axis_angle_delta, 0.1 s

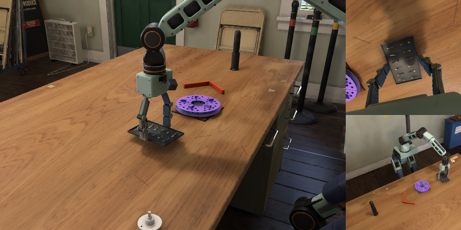R 611 169 42, 0 0 -100, 18 98 0, 95. Base. Camera 156 946 509, 41 -81 -42, -89 -46 1

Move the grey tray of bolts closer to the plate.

position: -1.0 -1.0 2.5; rotation: 0.05 -0.10 0.99 2.6; gripper: 8.6
base: 0.0 0.0 0.0
